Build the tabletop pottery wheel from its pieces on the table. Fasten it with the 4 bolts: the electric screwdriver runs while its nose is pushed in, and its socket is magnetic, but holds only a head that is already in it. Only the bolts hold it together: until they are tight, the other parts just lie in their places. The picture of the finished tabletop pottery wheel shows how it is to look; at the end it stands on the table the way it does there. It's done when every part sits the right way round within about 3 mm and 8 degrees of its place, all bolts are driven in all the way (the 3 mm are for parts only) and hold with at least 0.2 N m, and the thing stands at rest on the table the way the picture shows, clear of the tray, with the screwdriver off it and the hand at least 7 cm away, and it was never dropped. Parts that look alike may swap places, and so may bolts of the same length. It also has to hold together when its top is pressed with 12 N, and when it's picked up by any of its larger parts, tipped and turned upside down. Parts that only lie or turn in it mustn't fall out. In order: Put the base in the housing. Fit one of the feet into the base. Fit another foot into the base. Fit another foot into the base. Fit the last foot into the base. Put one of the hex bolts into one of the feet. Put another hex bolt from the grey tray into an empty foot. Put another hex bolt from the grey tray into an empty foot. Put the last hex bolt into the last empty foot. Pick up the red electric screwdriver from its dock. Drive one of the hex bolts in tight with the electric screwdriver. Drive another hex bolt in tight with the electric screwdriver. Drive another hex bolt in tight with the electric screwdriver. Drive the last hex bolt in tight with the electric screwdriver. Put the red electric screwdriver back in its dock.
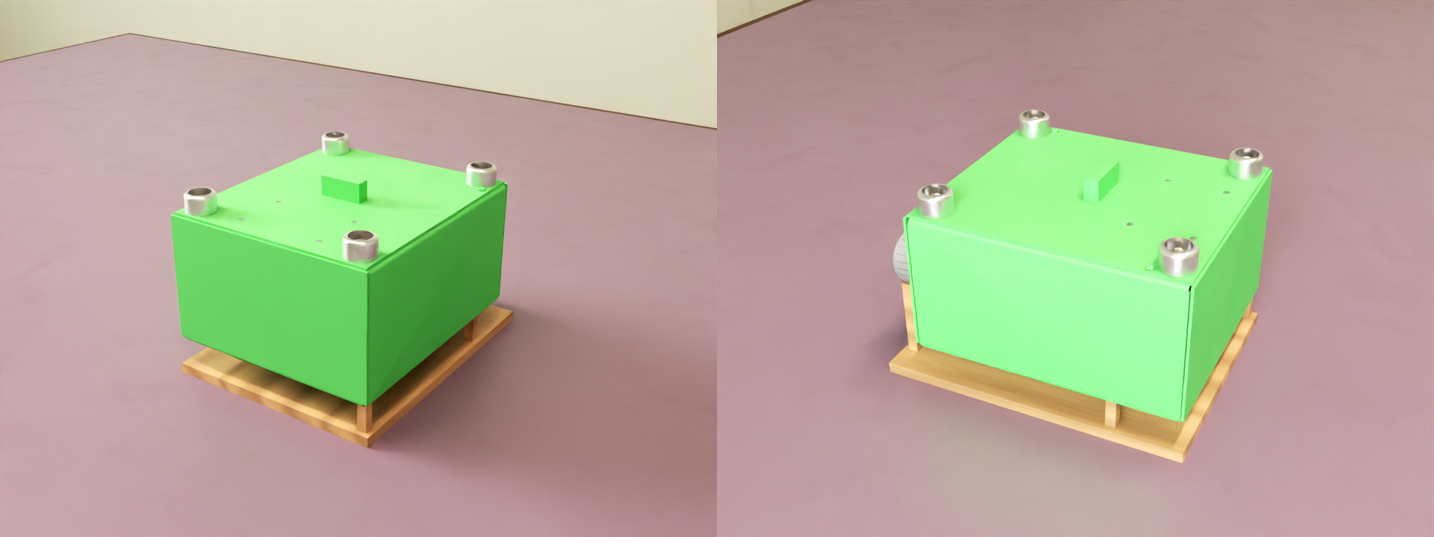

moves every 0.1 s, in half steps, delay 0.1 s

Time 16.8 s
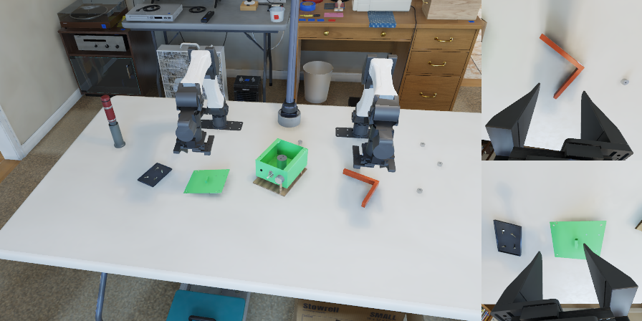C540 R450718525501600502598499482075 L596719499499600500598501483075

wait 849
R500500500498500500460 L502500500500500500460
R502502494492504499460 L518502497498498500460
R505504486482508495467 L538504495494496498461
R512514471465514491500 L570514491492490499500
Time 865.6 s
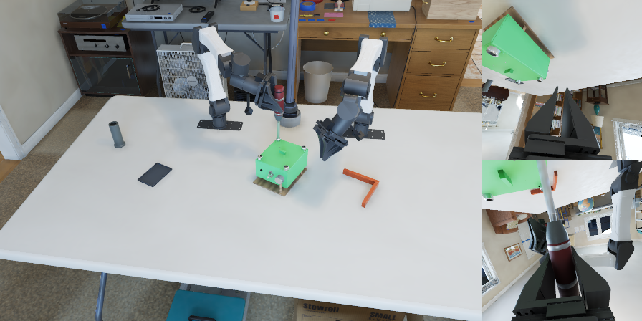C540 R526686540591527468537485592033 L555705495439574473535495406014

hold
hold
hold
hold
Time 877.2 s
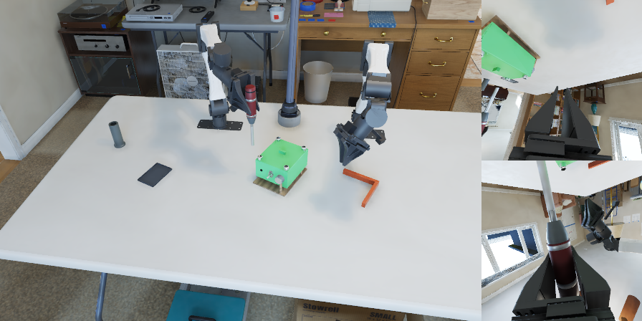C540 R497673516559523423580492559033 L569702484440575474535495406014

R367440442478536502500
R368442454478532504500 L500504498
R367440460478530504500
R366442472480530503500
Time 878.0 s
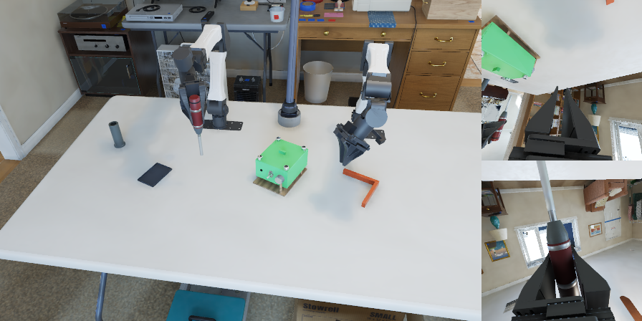C540 R454674506526525407597491524033 L569702484440575474535495406014

R367444512481526511500
R367444522481526511500
R366444530481526513500
R366444538483528513500
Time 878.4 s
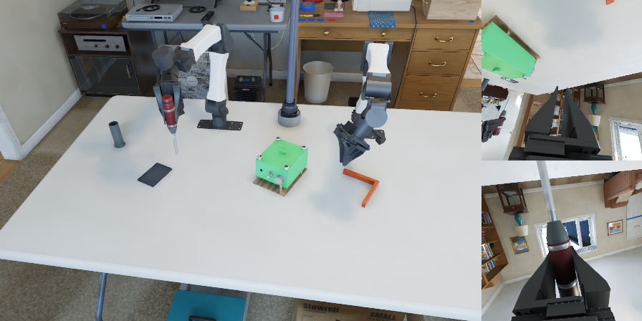C540 R432674510509525404599491507033 L569702484440575474535495406014

R367442544483528515500
R371440550483528515500
R376440555485530515500
R376440563485532517500
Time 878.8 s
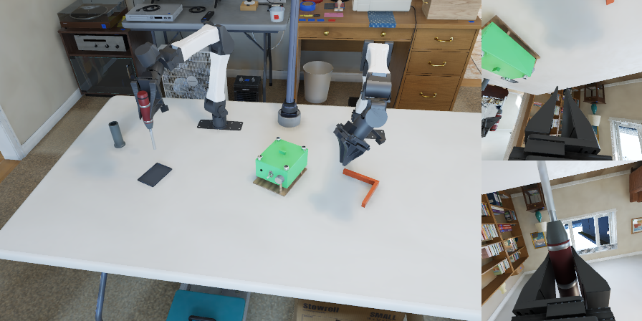C540 R410674518491525404599491489033 L569702484440575474535495406014

R375440572485536519500
R377440577485538519500
R382436581486540521500
R386430585488544523500
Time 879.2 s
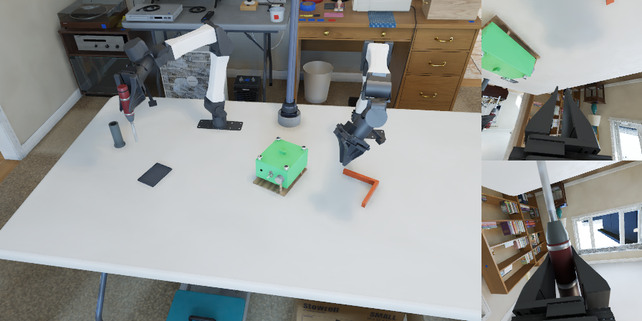C540 R390674530470525408594491467033 L569702484440575474535495406014

R388424589488546523500
R391426594488552523500
R393436602490558521500
R398440608490566521500
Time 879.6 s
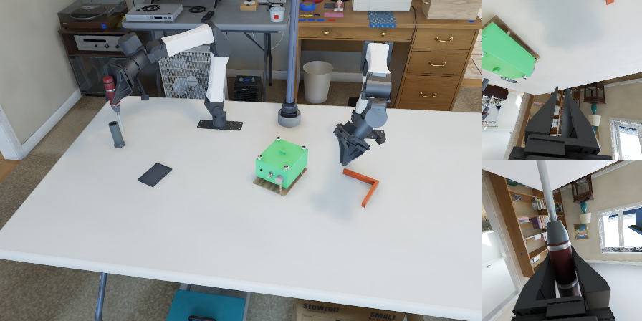C540 R373673546446525419582491443033 L569702484440575474535495406014

R402442610490572521500
R413450599490572521500
R424466584490568521500
R444490558489552519500
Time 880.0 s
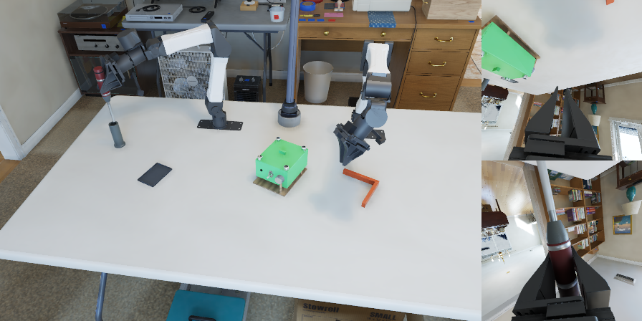C540 R357673566416524452548492413033 L569702484440575474535495406014

R459510539491536519500
R472512522
R479502512494508523500
R482478503
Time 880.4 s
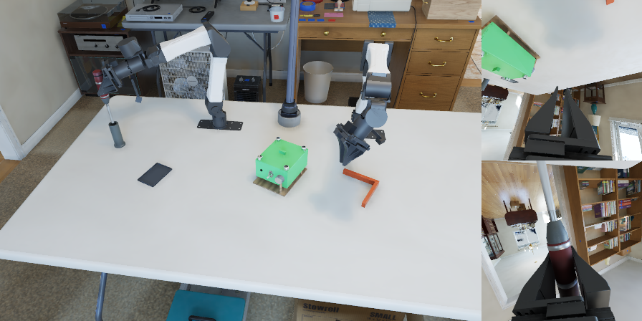C540 R353682573408525469530491405033 L569702484440575474535495406014

hold
hold
hold
hold
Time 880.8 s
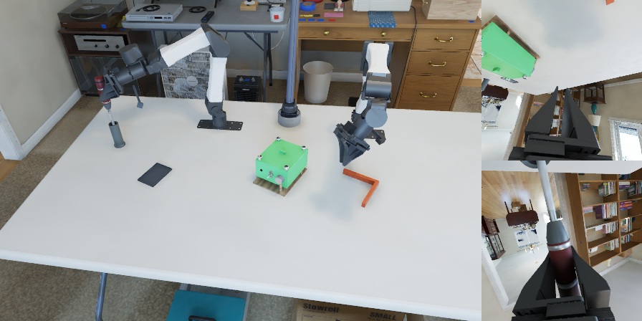C540 R352687574408525469530491405033 L569702484440575474535495406014

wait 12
R482444499
R482458501492504523500
R482476503
R482498505
R480512505
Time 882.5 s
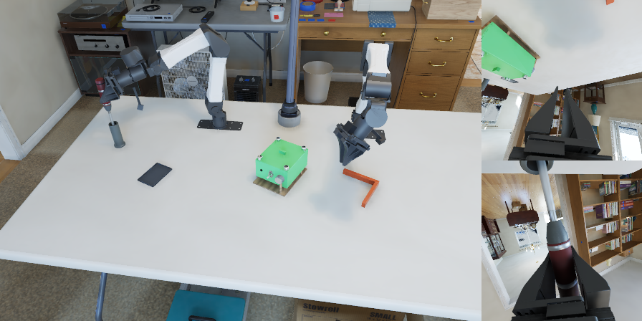C540 R352690574408525470529491405033 L569702484440575474535495406014

R480518503
R480514501
R482500499
R482482497
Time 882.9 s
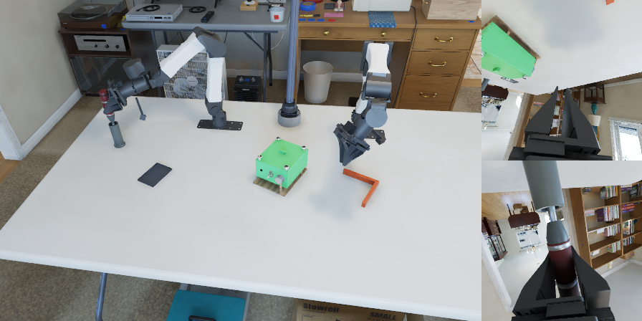C540 R352703575408525470528491405033 L569702484440575474535495406014

R480470498
R480470499496500520500
R488494501499500510500
R496514504500500502500
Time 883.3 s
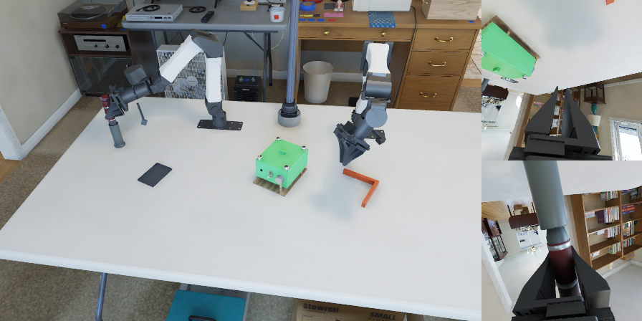C540 R352708575408526470528491405033 L569702484440575474535495406014

R498516504500500500500
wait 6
R498514504500500500527
R498510502
R498502500
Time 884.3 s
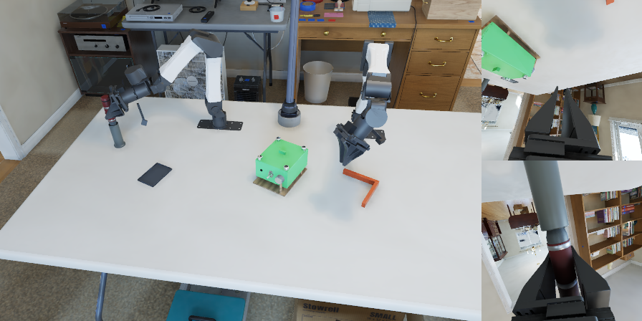C540 R352708575408525470529491405040 L569702484440575474535495406014

R498500498
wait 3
R508498503
R527498506500500498500
R553492508
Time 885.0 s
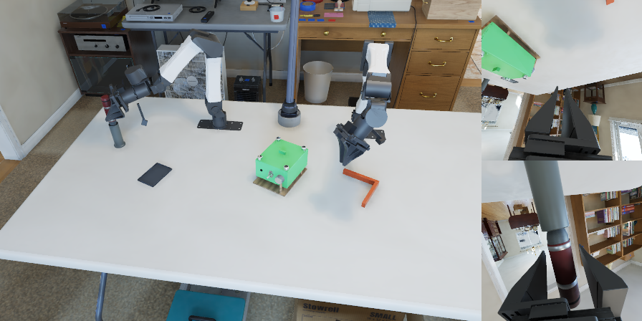C540 R352708575408525470529491405060 L569702484440575474535495406014

R577488514
R588484518
R588488518
R573496517
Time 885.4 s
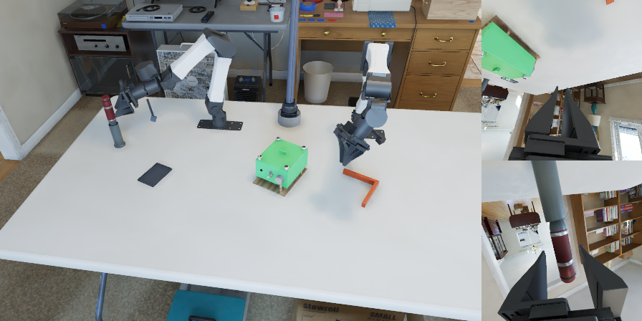C540 R364705577408525470529491405060 L569702484440575474535495406014

R555504514
R537508509
hold
hold
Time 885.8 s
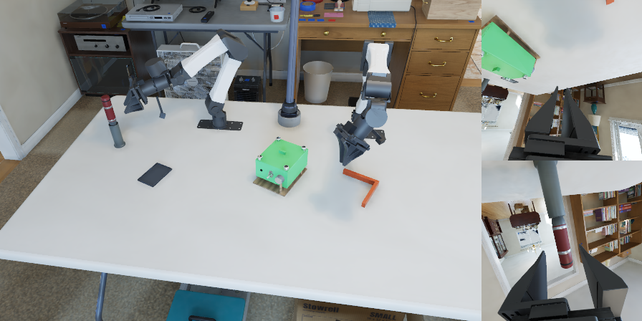C540 R372704579408525470529491405060 L569702484440575474535495406014

hold
hold
hold
hold
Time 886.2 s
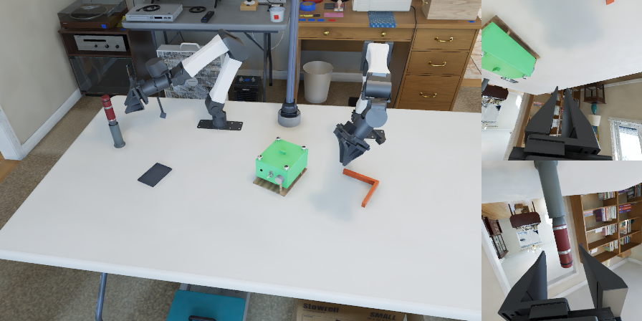C540 R372704579408525470529491405060 L569702484440575474535495406014

hold
hold
hold
hold
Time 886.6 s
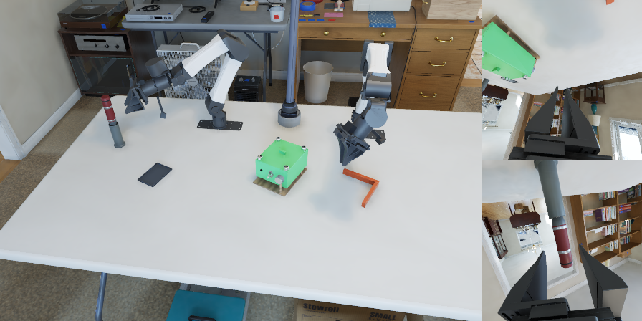C540 R372704579408525470529491405060 L569702484440575474535495406014

done
